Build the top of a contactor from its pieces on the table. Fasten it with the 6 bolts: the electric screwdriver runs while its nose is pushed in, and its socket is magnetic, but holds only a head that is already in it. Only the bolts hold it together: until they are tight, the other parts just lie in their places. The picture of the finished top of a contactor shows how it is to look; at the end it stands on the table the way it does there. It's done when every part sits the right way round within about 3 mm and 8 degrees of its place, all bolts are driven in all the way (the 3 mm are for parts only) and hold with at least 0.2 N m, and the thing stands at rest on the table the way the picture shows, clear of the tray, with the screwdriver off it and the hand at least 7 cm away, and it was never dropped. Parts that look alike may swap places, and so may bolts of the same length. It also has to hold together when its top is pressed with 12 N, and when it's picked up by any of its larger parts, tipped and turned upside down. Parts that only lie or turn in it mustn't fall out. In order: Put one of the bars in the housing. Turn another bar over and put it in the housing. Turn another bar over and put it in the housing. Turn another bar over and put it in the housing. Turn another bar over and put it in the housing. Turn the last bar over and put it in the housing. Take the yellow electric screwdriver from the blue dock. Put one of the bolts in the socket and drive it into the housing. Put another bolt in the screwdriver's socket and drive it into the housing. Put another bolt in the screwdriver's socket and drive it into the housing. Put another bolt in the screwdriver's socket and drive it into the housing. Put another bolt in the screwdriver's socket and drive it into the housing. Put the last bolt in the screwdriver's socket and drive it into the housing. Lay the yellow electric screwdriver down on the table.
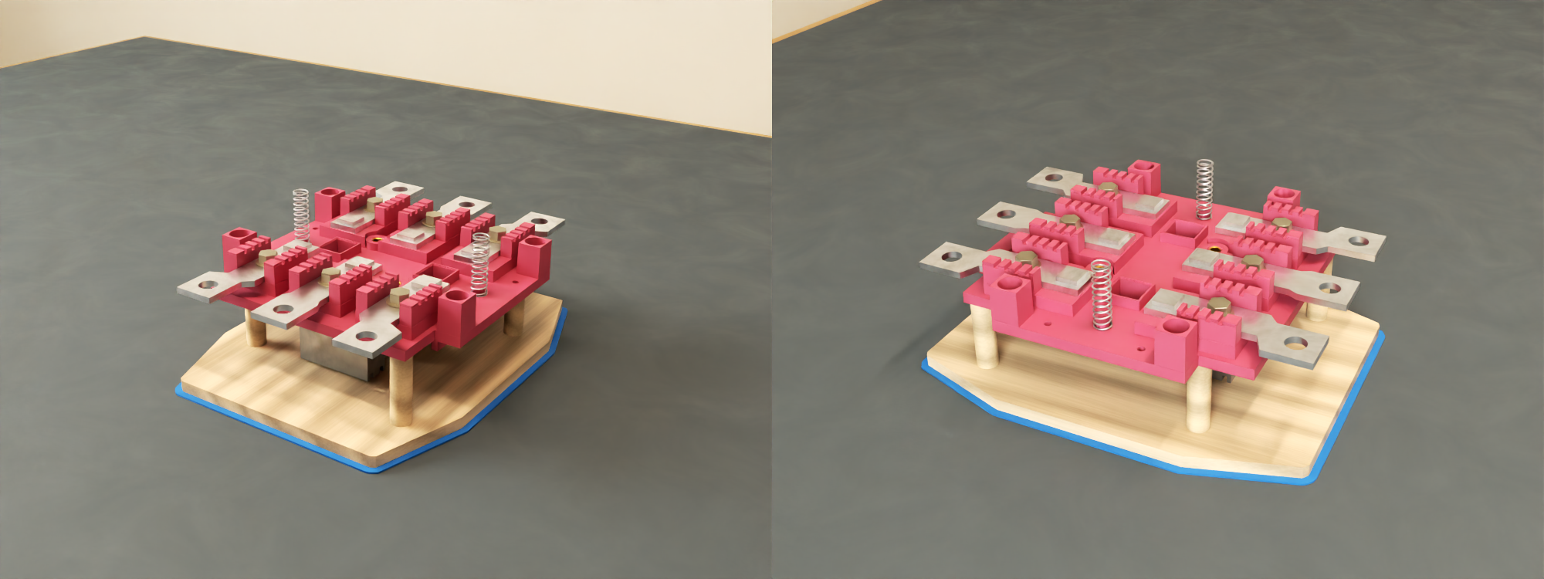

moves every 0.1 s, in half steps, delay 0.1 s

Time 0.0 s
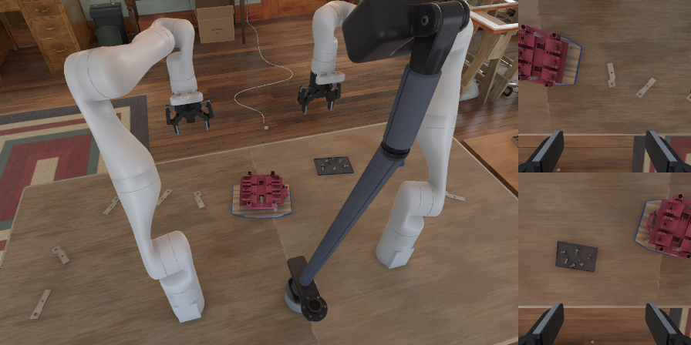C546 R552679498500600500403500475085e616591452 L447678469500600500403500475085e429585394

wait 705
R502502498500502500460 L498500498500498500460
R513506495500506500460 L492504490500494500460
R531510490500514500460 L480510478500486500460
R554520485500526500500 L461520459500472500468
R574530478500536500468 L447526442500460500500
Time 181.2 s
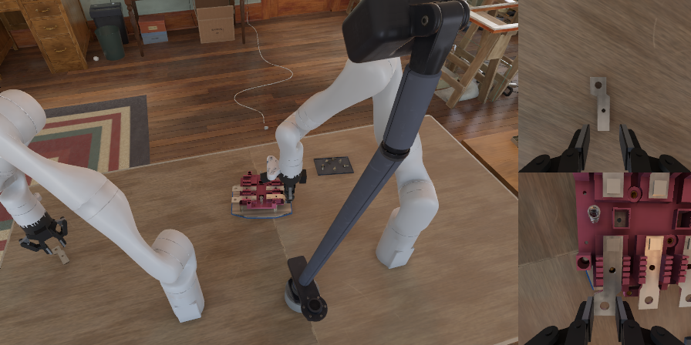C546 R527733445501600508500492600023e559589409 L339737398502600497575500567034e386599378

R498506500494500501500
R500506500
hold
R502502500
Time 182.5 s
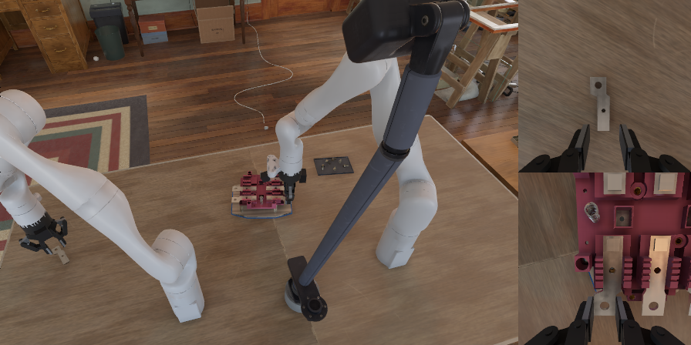C546 R527735446500600500500500600023e559590414 L339737398502600497575500567034e386599378

hold
hold
hold
hold
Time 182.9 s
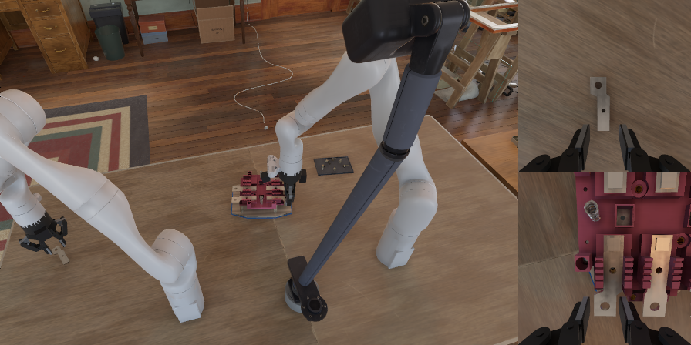C546 R527735445501600499500501600035e558590415 L339737398502600497575500567034e386599378

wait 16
L500504500
L500516500
L500532498
L498544498
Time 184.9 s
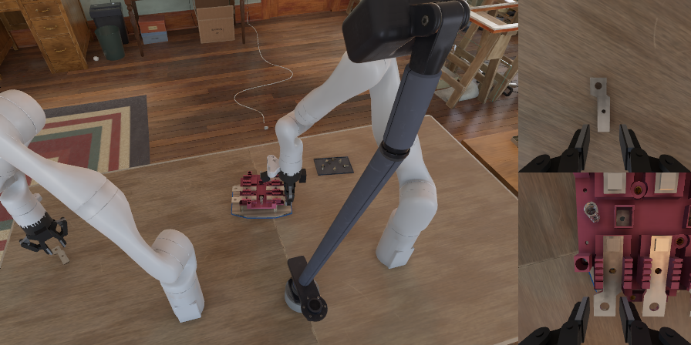C546 R527735446500600499500501600034e558590415 L339738398502600498575500567034e386600378

L496546499
L496538499
L498526502
L500516502
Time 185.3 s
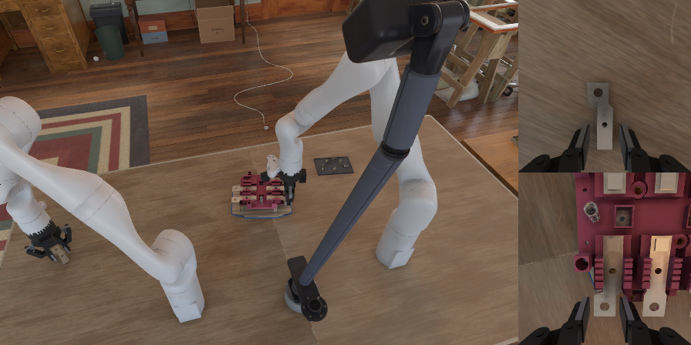C546 R527735446500600499500501600034e559590415 L339747398503600497575500567034e380605380

L502510502
L500504500
L500502500
L500502498500500500480
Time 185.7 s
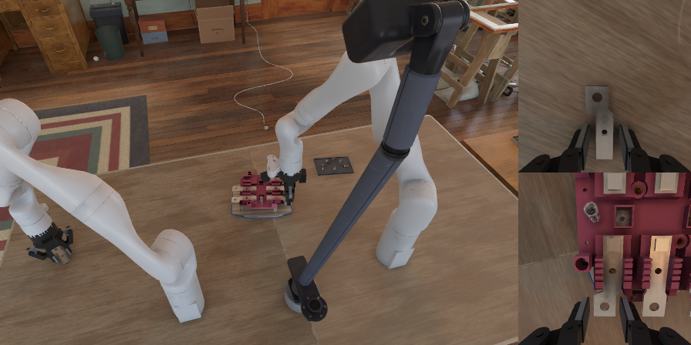C546 R527735446500600499500501600034e559590415 L339749398502600497575500567034e379606380

hold
L500500500
hold
hold
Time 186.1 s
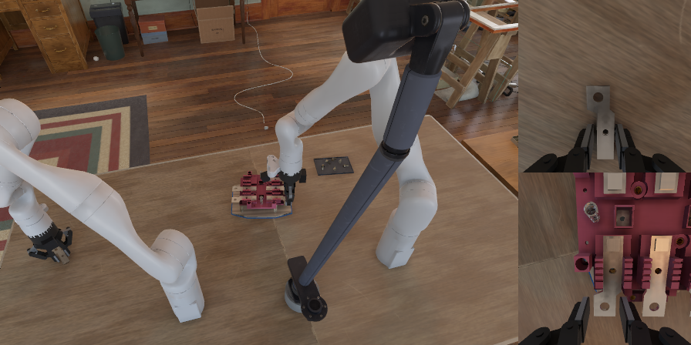C546 R527735446500600499500501600034e558590415 L339749398502600498575500567018e379606380

hold
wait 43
R500492502 L500494500
R502476502 L502480500
R499454504500506502503 L509458504500504498500
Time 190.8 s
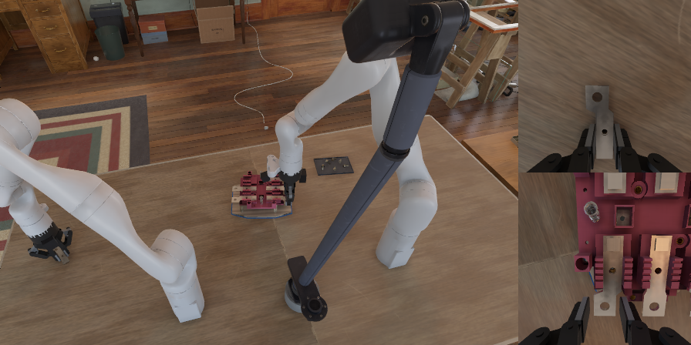C546 R527735446501600499500501600034e559590415 L339749398503600497575500567019e379606380

R497436505498518508500 L524438511502508492500
R492432511495536515500e559470482 L549434520505512485500
R493442515490554520500 L575444532506516479500
R491456514485564523500 L594454538510520473500
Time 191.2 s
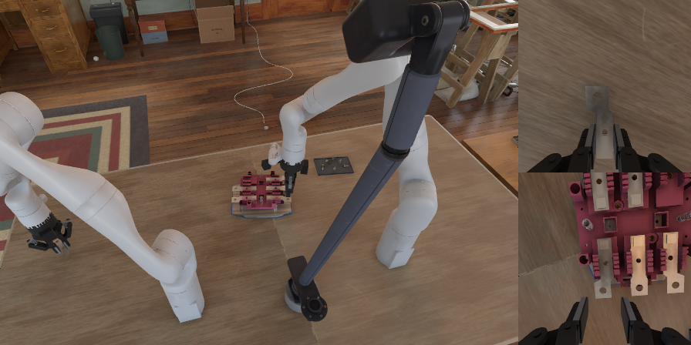C546 R526723447494600498513503599037e569585411 L344738400507600499578495563019e385600377

R490462516483568525500 L600456539512522472500
R490462516479568524500 L597454536512522470500
R490462520475568523500 L596456540514522470500
R490462518471566523500 L593456542516522471500
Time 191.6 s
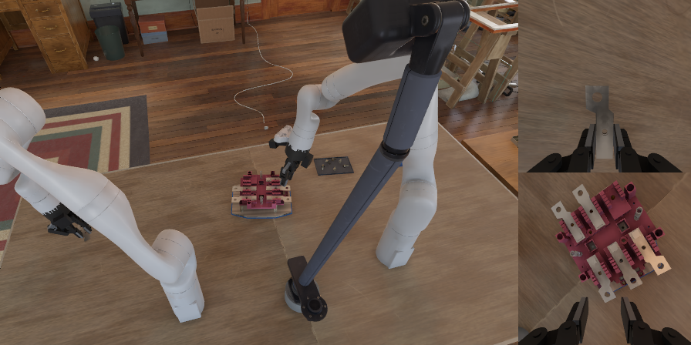C546 R525714450475597493555520581037e579581412 L364729408526597504584476549019e390596373

R490464518467564522500 L595456542516520471500
R490462518463562521500 L599456543516520473500
R489462522461562521500 L601456543518520473500
R489460522457560520500e503502517 L600456539520520473500
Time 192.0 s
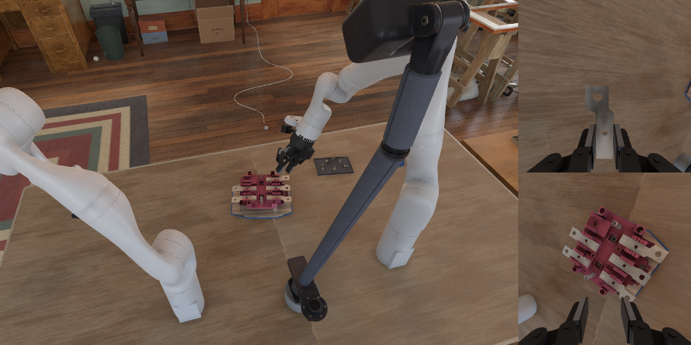C546 R523706454456589488580545540037e585580414 L384719417544589509583455532019e391594371

R492462521455558519500 L597456536522518472500
R492464521451554519500 L597454536522516472500e489504483
R490462520449552518500 L601454537522516472500
R489460522445550517500 L600456539524516474500
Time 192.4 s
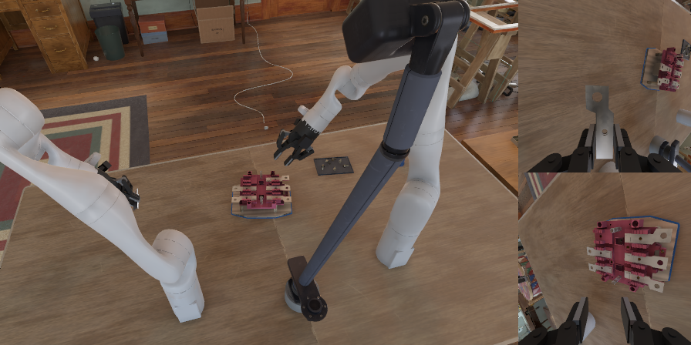C546 R521699457441579484580559495037e585580418 L402711424559580513578439516019e391594369

R490462518443548517500 L596456540524516474500
R490462518441544517500 L594456540526514475500
R490460516439540516500 L596456540526514475500
R492462519438538514500 L596456540526512475500
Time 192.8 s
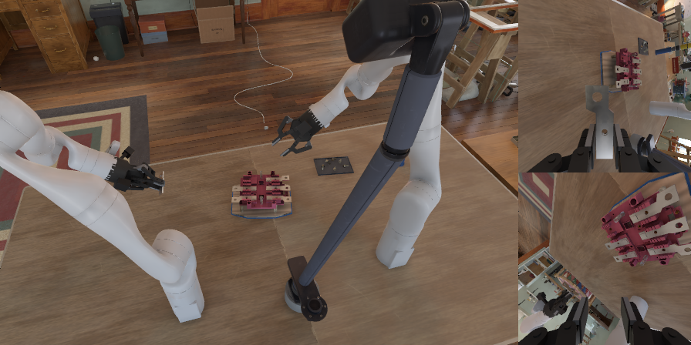C546 R518690462424562480559553439037e584582425 L425700433575563517565424493019e390595369

R492462519436534513500 L596456538528510475500
R492462517436530513500e482522549 L596456538528508475500
R492464517438526514500 L596456538528508475500
R493468515438522514500 L596456538530508475500
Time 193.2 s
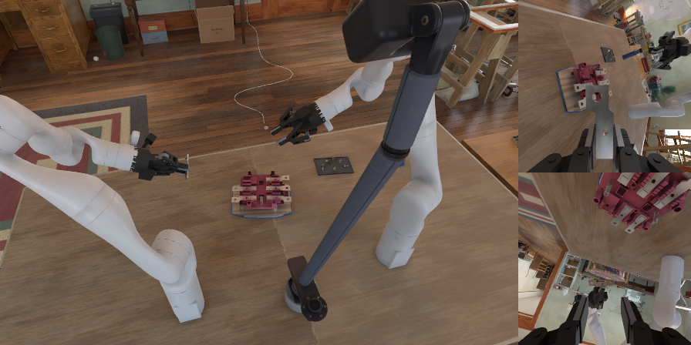C546 R516681466413545478535522409037e582586434 L445691441586546521550418473019e386598370

R493470515438520512500 L596458538530506475500e457542522
R493470515438516512500 L596456540530504475500
R491470514438514512500 L593454542529504477500
R491470514439510510500 L591454543531502478500
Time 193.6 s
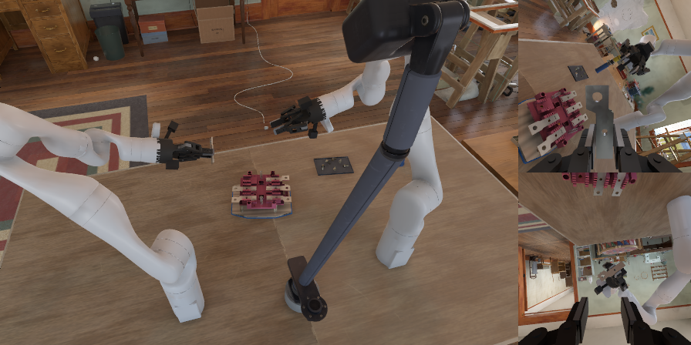C546 R515674469407527476520482404037e580590443 L465682449594526523534418453019e378606376

R489470512441508510500 L594456540531500478500
R489470514443506511500 L591460535527500479500
R483470511443504511500e510520539 L586468530522500482500
R478478506456502507500 L568478524515498487500
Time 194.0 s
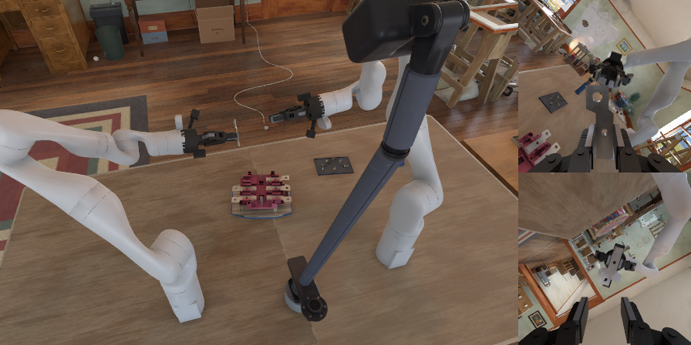C546 R513667473404509475516444419037e580594451 L484672457597507524521426436019e371618388

R472490498476500505500 L552490515
R476498495 L531498510
R487500495
hold
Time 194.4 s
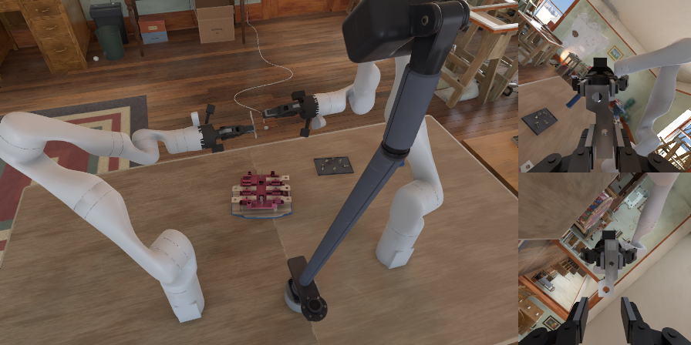C546 R508664473403501475517429432037e580597454 L495669461597500525517430431019e369626398

R500500498 L500500500
L500500500
hold
hold
hold
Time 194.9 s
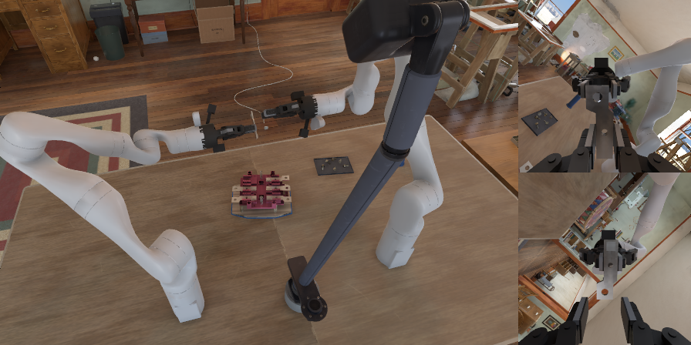C546 R508664473403501475517429432037e580596454 L496669461597500525518429431019e369626398

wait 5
R496500499
R488498500
R478496498498500500500
R473496494
R469498494
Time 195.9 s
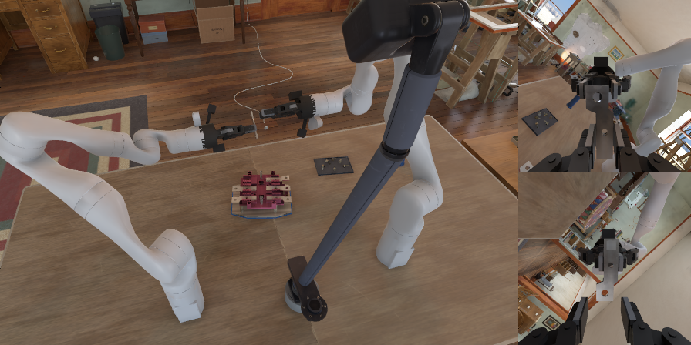C546 R505664473403500475517429432037e579596453 L496669461597500525518429431019e369626398

R473498494
R478498498
R484498499
R488500498
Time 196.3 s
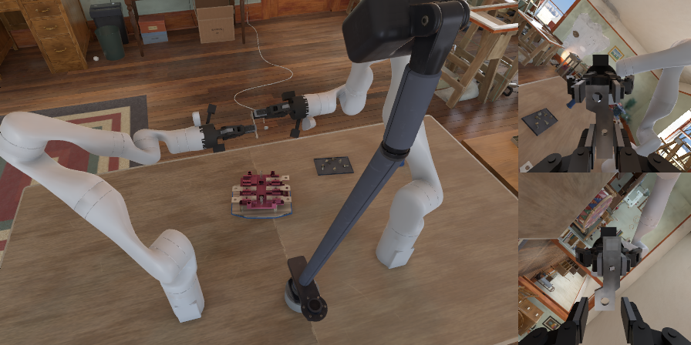C546 R500663472403501475517429432037e577596452 L496669461597500525518429431019e369626398

hold
R498500498
R500500500500500500481
hold
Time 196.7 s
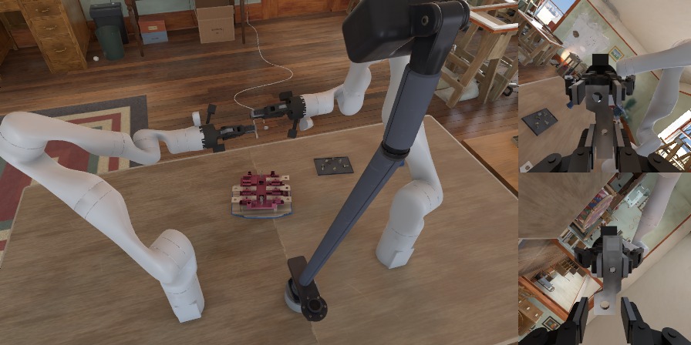C546 R498663471403501475517429432037e576596451 L496669461597500525518429432019e369626398

hold
hold
hold
hold
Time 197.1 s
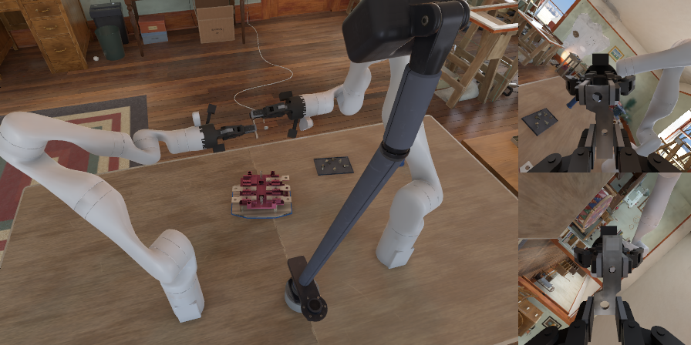C546 R498663471403500475517429432023e576596451 L496669461597500525518429431019e369626398

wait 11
L500500500500500500515
hold
hold
hold
R502500500 L496500499
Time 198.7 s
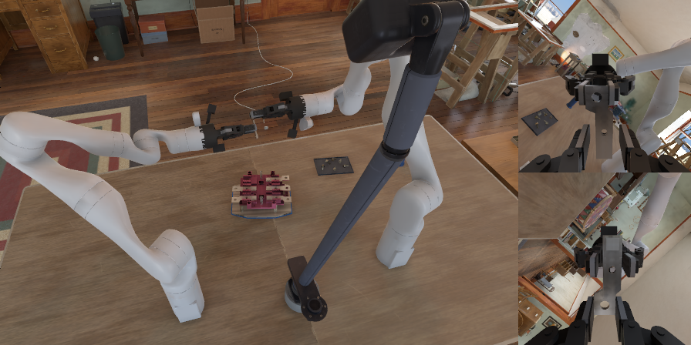C546 R498663471403501475517429432023e576596451 L496669461597500525518429432034e369626398

R512500502 L482500496
R521506506503502496500 L463500492
R519520506511504486500 L437500487
R507536504519502475500e498478459 L418498481
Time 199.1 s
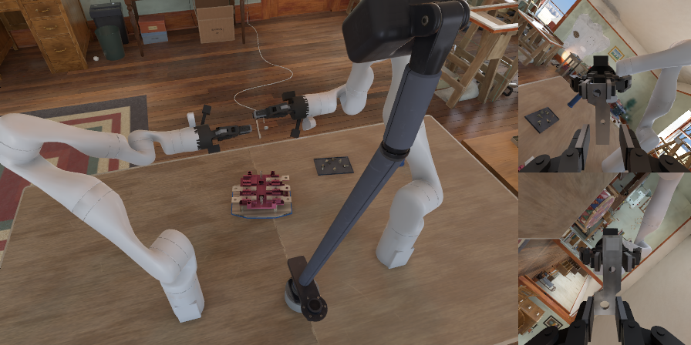C546 R501664472403503476515429431023e577596451 L491669460597500525518429431034e368625395

R490550500525502466500 L408500479
R480556500528504461500e484468427 L413502478
R474558497531502457500 L413504478
R476558499532502455500 L415502476
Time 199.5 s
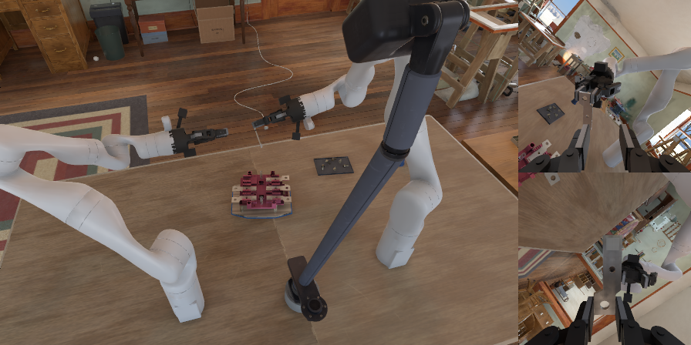C546 R499675472407529480499442419023e576591442 L472669456597500526518429432034e366622382

R476558499530500455500 L413502476
R476558499530498455500 L407500475
R474558499530496453500 L401496474
R474558499530496453500 L399496473
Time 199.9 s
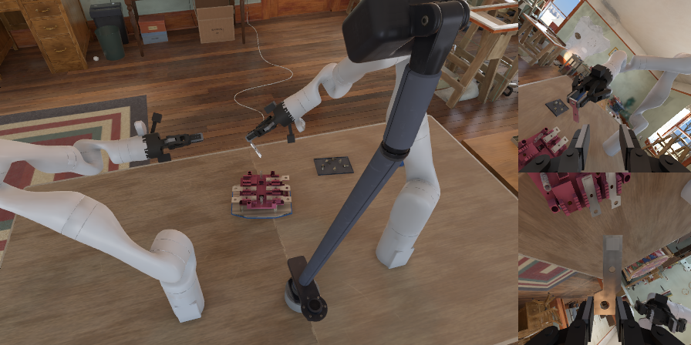C546 R494688472421560488486463408023e573587428 L453669450597500526518429432034e363621370

R474556497528496455500 L407498477
R478554499525494458500 L430502484
R480554500523492460500e435522458 L457502491
R480554500521492457500 L480500496
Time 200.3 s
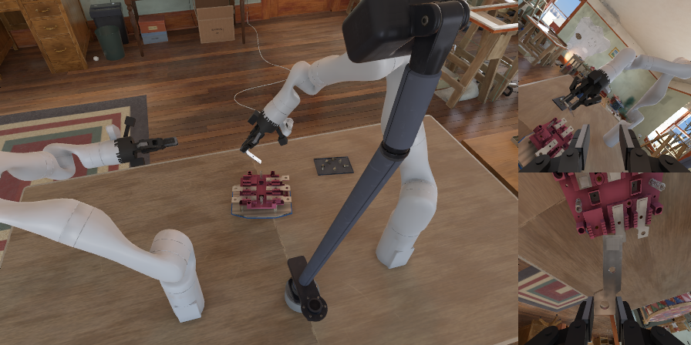C546 R489698472440580498482484403023e566587418 L437669446597500526518429432034e362622362

R478556498519490455500
R475558495520490453500
R474564497518488453500
R475566495518488451500
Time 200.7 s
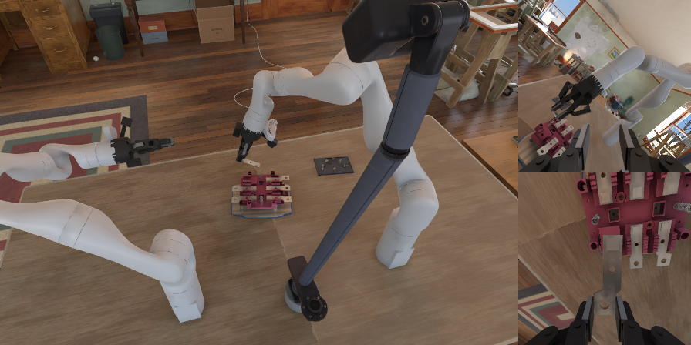C546 R484710472471595508488505401023e549595409 L435669446597500525518429431034e361623362

R480568496516488452500
R485562493510490463500
R493558496505496476500
R496546499502498490500
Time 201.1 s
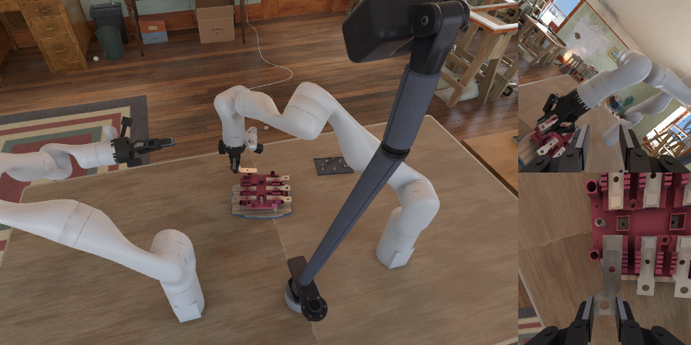C546 R480722471497599516498516401023e529613402 L435669446597500525518429431034e361623362

R498534498
R500516500
hold
hold
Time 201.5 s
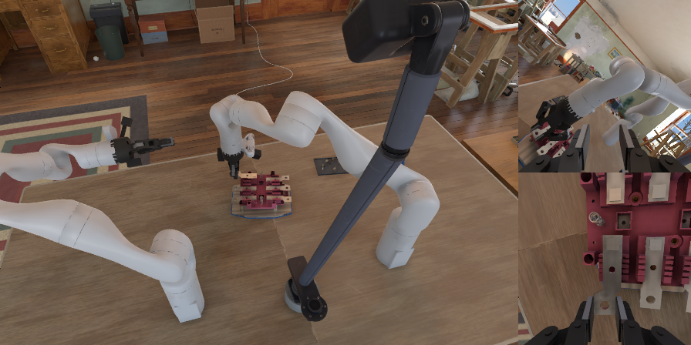C546 R479729471501599517500517401023e525618402 L435669446597500525518429431034e361623362

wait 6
R500502500
R500506500
R500510500502500500500
R500512500
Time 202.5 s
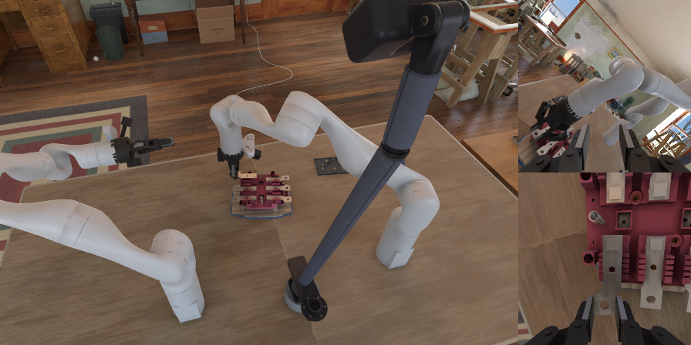C546 R479730471501599517500517401023e525618403 L435669446597500525518429431034e361623362

R498510500
R500508498
hold
R500502498
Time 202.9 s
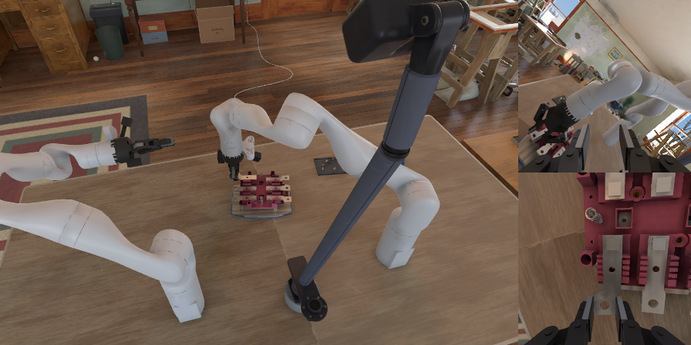C546 R479731471500598518500518402023e524619402 L435669446597500525518429431034e361623362

R499500496
R498500498496500501500
R500504500487500501500
R500506500482500500500
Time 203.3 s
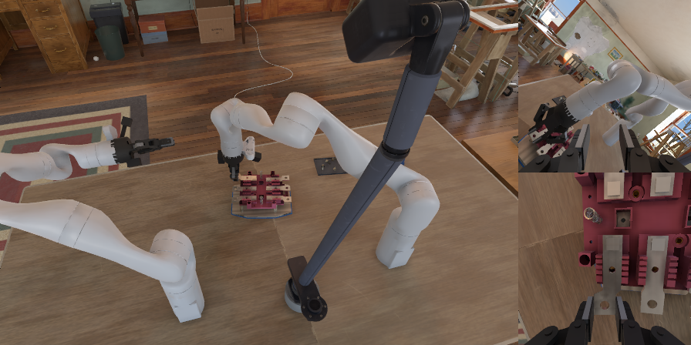C546 R479732471500599516500516401023e524619402 L435669446597500525518429431034e361623362

R500510500480500500500
R500510502482500500500
R500512502486500499500
R498508502492500500500
